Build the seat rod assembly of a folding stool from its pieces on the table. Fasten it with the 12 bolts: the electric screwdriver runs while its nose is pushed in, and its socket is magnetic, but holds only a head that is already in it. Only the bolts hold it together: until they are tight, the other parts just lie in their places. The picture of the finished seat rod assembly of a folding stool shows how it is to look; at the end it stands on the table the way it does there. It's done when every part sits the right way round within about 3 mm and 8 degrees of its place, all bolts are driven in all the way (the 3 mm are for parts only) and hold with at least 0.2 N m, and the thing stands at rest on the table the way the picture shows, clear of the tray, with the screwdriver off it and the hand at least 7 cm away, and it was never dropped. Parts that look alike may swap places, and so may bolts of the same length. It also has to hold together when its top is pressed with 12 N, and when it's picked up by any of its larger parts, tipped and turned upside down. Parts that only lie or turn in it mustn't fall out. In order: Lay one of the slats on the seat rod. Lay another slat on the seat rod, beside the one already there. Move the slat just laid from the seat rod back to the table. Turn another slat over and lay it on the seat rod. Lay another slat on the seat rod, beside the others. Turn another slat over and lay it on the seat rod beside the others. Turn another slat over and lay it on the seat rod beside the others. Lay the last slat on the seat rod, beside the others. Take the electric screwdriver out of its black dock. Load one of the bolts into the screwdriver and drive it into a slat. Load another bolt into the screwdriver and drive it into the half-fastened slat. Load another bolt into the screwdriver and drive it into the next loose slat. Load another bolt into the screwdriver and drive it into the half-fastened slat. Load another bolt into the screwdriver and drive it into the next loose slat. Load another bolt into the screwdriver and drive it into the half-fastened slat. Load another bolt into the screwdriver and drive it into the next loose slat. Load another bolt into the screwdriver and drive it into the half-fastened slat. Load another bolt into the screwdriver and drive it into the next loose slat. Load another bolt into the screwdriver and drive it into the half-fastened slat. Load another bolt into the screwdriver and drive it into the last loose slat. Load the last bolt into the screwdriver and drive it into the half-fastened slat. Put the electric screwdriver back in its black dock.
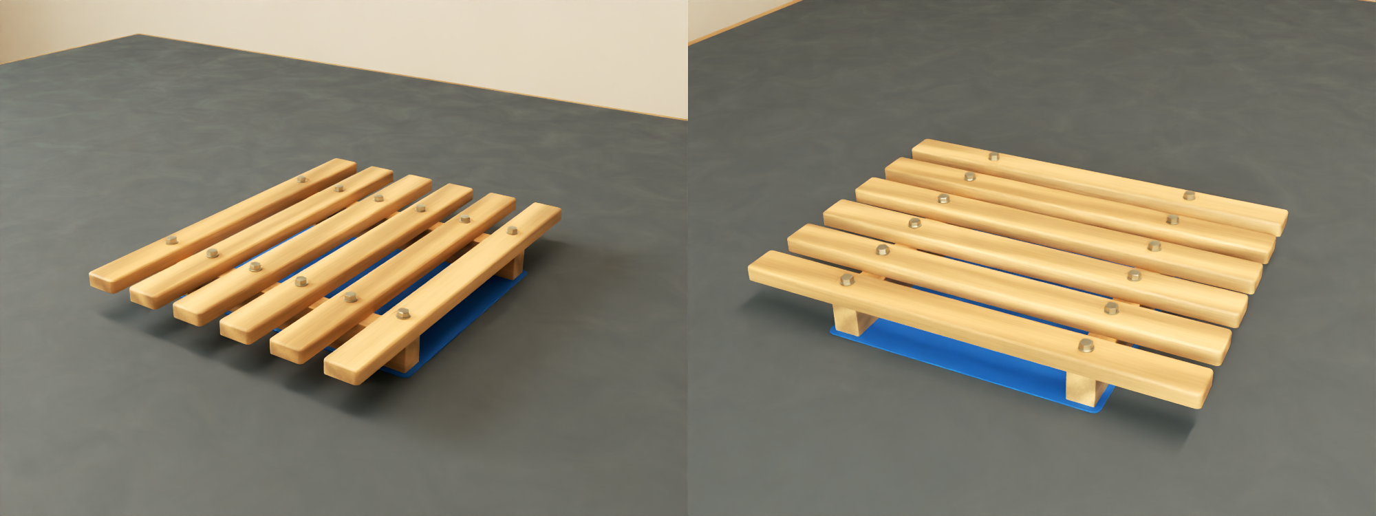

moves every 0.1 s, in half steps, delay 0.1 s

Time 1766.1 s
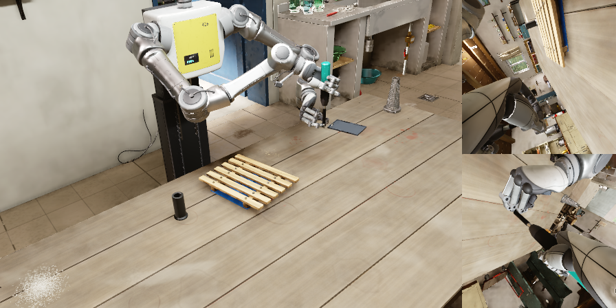C530 R582635582565530430555546570000t525583619i525577590m506549577r488546576e457638585 L575670594563528427576499565000t519454622i519442623m507451567r489454560e577650733

R503496499502486501500
R503496502502488501500 Lt502493497
R498496503502500501500
R491496499502514501500
